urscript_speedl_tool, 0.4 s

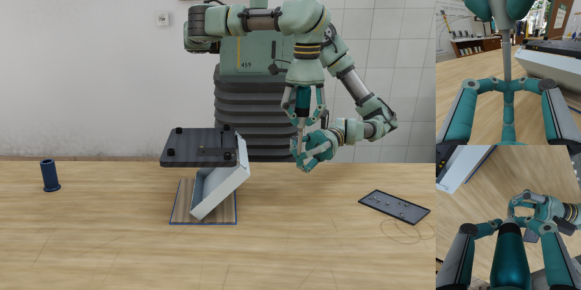R 206 278 865, 1 100 -1, 95 -1 33, 23, tips 0 -19 146, 21 10 146, -13 9 146. L 202 384 868, -73 6 -68, -62 -48 62, 0, tips 0 8 133, 6 -3 131, -6 -3 132. Base. Camera 515, 0 37 93, 100 1 0

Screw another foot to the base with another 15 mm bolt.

speedl(in_tool([-0.003, -0.007, 0.001, 0.03, 0.02, 0.83]), a=5) # right
rq_move(241) # right
set_thumb([0.000, 0.000, 0.000]) # right
set_index([0.000, 0.000, 0.000]) # right
set_middle([0.000, 0.000, 0.000]) # right
speedl(in_tool([-0.001, -0.002, 0.000, 0.00, 0.00, 0.00]), a=5) # left
rq_move(255) # left
set_thumb([0.000, 0.000, 0.000]) # left
set_index([0.000, 0.000, 0.000]) # left
set_middle([0.000, 0.000, 0.000]) # left
set_base([0.000, 0.000, 0.000])
